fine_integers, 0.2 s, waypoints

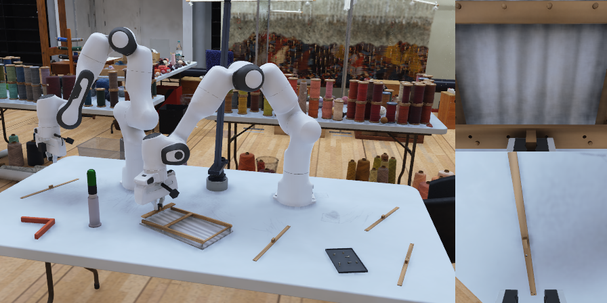R 194 -708 140, 0 0 -100, 49 87 0, 22. L 370 -148 52, 4 8 -100, 91 -42 0, 7. Camera 1976 464 808, -93 -20 -30, -21 98 2
19350,-70831,13956,8011,30340,-19,2206,37030,-14760,5185,-26113,-16619,-1125,658

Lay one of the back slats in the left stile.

19612,-71581,10056,7217,30539,-18,2206,37017,-14757,4486,-26119,-16617,-1129,0
